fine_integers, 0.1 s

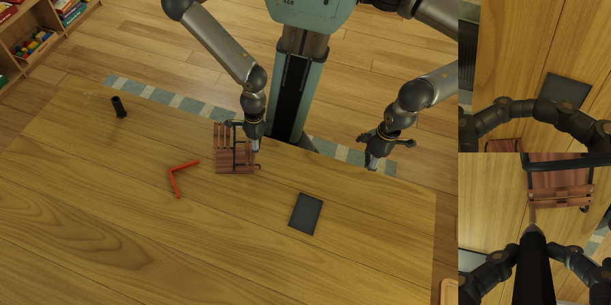R 486 -22 206, -5 9 -99, -94 -35 2, 21, tips 0 -22 144, 23 77 145, 0 17 145, -23 78 145. L 453 342 262, -1 0 -100, 98 19 -1, 0, tips 0 6 128, 23 -90 139, 0 -5 130, -23 -80 144. Base. Camera 1106 123 1143, -50 -20 -85, -37 93 0
48568,-2155,20631,-25443,17619,1441,2132,0,-2161,14443,2303,7714,14516,0,1741,14489,-2303,7752,14497,45298,34183,26240,-20017,-24187,102,0,0,630,12773,2303,-9015,13928,0,-502,12988,-2303,-8042,14383,0,0,0

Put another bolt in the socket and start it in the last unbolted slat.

48502,-2126,20850,-25447,17623,1435,668,0,-236,13719,2303,7718,14512,0,-1155,13002,-2303,7807,14527,45297,34197,26231,-20019,-24188,103,0,0,458,12708,2303,-9012,13935,0,-124,12783,-2303,-8066,14372,8,-6,-1
